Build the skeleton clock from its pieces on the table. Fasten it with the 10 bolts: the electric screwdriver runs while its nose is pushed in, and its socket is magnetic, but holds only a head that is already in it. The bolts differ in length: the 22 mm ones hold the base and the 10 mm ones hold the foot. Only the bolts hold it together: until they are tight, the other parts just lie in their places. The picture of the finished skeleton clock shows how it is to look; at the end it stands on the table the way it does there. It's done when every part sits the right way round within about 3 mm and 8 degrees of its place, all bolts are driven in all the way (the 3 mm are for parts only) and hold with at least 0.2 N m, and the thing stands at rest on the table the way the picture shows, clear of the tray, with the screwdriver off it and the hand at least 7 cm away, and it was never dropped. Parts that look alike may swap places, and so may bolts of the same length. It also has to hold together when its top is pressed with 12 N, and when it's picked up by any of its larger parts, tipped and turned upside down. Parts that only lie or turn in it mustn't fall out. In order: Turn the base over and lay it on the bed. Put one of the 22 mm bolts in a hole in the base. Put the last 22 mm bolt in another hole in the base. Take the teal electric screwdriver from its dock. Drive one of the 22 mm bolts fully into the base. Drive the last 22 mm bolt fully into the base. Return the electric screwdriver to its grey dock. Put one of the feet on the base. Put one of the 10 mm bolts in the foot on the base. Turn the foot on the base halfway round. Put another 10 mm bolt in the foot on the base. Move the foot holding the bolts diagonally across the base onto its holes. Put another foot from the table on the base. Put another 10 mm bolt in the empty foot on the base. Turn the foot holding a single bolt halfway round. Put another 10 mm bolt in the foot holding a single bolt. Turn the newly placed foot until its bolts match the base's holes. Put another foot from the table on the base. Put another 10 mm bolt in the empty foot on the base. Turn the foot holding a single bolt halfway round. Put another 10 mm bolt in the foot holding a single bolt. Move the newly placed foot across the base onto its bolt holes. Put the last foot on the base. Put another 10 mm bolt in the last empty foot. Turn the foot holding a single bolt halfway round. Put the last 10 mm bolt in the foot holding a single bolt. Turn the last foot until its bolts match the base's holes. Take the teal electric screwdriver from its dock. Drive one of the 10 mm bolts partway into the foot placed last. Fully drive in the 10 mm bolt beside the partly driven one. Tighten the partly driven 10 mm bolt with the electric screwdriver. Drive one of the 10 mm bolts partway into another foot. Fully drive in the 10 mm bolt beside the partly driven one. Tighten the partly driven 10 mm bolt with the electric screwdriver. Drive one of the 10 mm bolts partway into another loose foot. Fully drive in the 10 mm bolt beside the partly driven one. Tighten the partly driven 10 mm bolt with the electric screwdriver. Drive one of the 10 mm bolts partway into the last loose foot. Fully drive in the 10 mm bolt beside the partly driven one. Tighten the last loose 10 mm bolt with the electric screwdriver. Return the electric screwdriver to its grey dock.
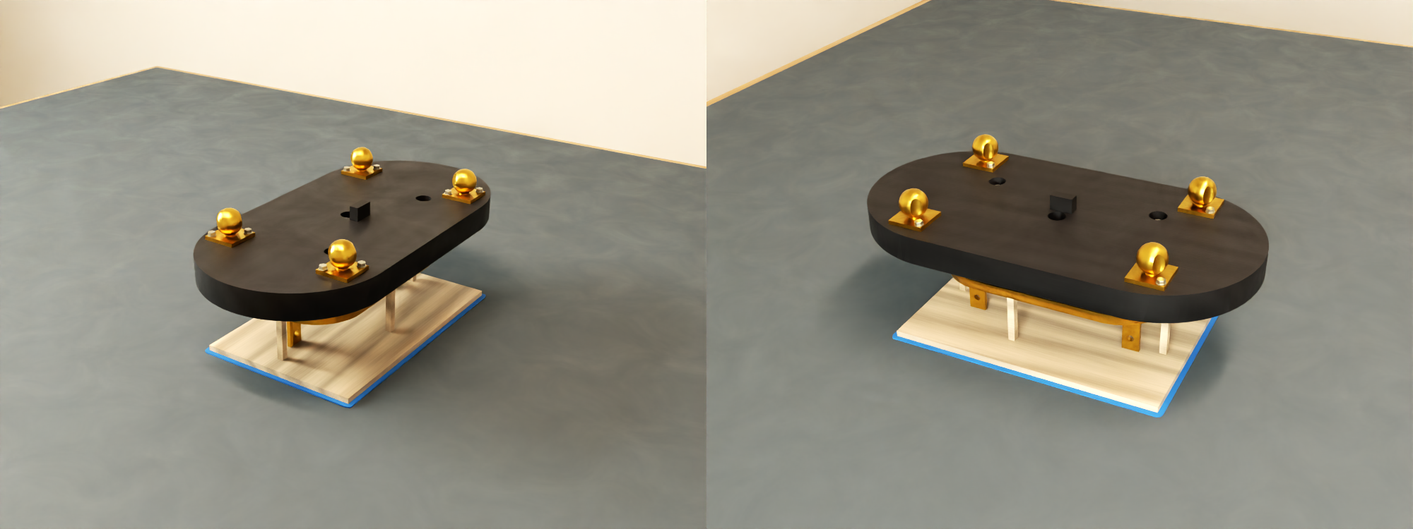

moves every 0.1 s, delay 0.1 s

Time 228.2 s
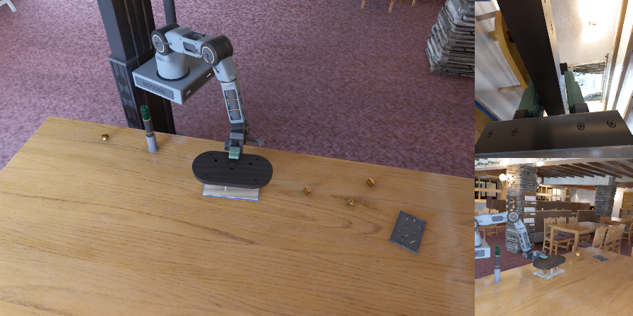C546 R499746480487500401499400500032e482667552

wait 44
R500500503
R500500506
R502500512
R503499518
R503499523
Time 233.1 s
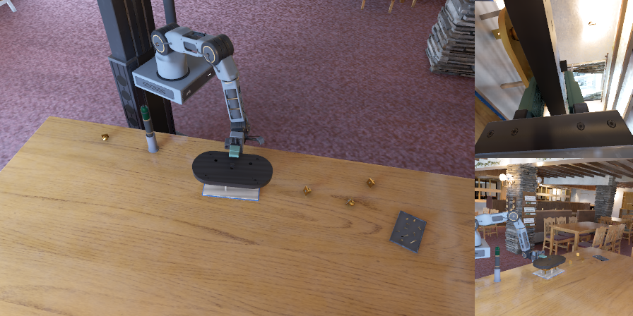C546 R499746483487500401499400500032e483667553

R502499525
R502495521
R502488515
R501481509500500500500
R499477503
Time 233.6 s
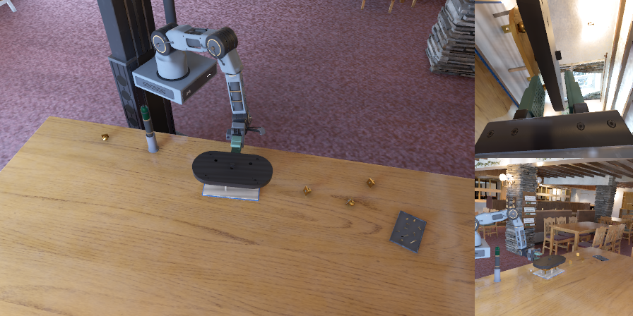C546 R500743494487500401499400500032e487662559

R499481500
R500488499
R501494499
R500498500
hold
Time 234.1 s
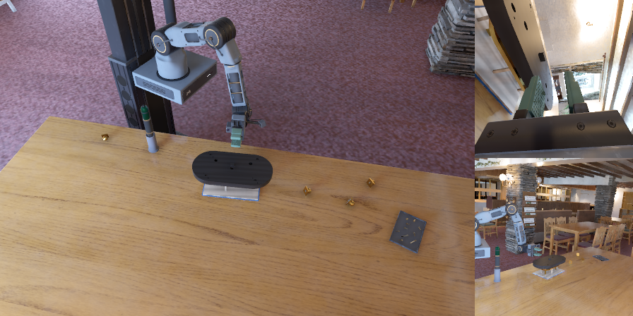C546 R500735495488500401499400500032e485654561

hold
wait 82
B500500503
R503500502500499500500 B500500510
R509500507500497500500 B500500522
R516500513500496500500 B500500534
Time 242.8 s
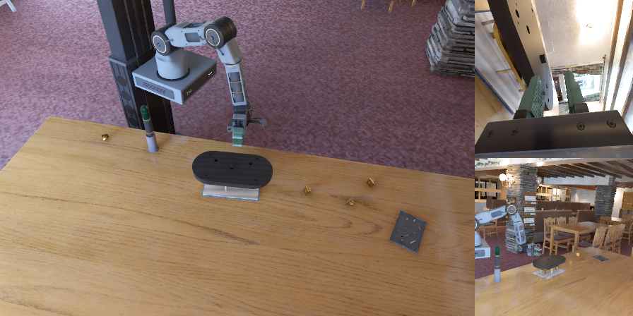C546 R504735497491500400499400500032e485654562

R519499516500496500500 B500500545
R518500517500495500500 B500500554
R515500516500496500500 B500500561
R512500514500496500500 B500500567
R509500513500497500500 B500500572
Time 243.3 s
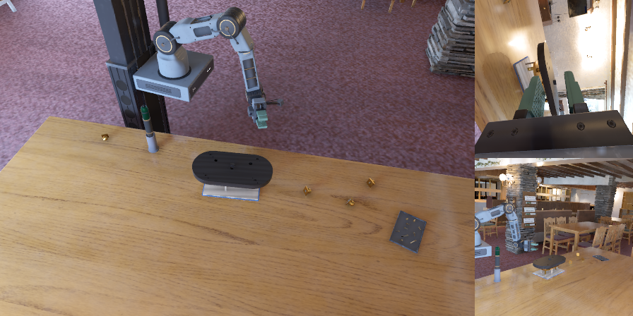C546 R532735527518500402499400500032e496654582

R507500511500497500500 B500500576
R505500509 B500500578
R503500506500499500500 B500500577
B500500575
R499499498 B500500571
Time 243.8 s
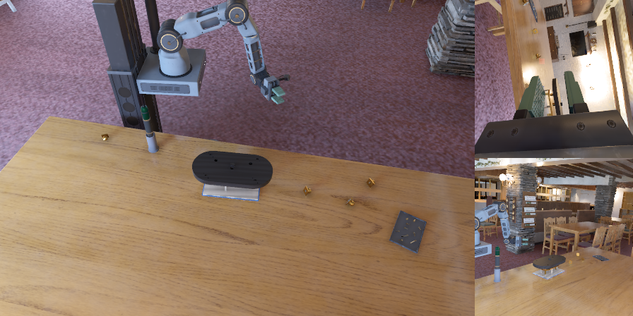C546 R554735570549500413499400500032e502655611

R498500494500501500500 B500500566
R498500491500502500500 B500500559
R498500487500502500500 B500500550
R498500483500503500500 B500500541
R498500480500504500500 B500500530
